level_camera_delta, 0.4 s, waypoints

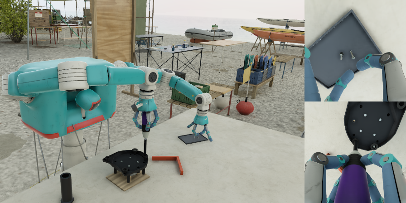R -6 443 993, 2 100 -1, -27 2 96, 28, tips 0 -22 120, 20 0 119, 0 19 119, -21 0 119. L 299 646 1359, 0 100 0, 84 0 54, 11, tips 0 12 112, 96 0 108, 0 -12 111, -92 0 112. Base. Camera 675, 1 32 95, 100 -5 0

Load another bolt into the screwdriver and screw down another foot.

R500504500500500500485t500524485i467497476m497469478r536497473 L500500500500500500499t500500500i500500500m500500500r497500497 B500500500
